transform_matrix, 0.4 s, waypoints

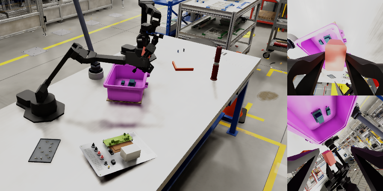R 362 -45 218, -67 62 -41, -72 -42 55, 66. L 317 135 239, -1 -38 -92, 100 2 -2, 36. Camera 1162 -1195 852, -47 72 -52, 83 56 3
right matrix: -0.171 -0.723 -0.669 0.362 -0.667 -0.415 0.619 -0.045 -0.726 0.552 -0.411 0.218; gripper: 0.066
left matrix: -0.027 1.000 -0.011 0.317 0.924 0.021 -0.383 0.135 -0.382 -0.020 -0.924 0.239; gripper: 0.036

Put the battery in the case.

right matrix: -0.134 -0.712 -0.689 0.370 -0.563 -0.518 0.644 -0.048 -0.815 0.475 -0.332 0.228
left matrix: 0.473 0.878 -0.069 0.322 0.745 -0.441 -0.502 0.064 -0.471 0.186 -0.862 0.248; gripper: 0.026
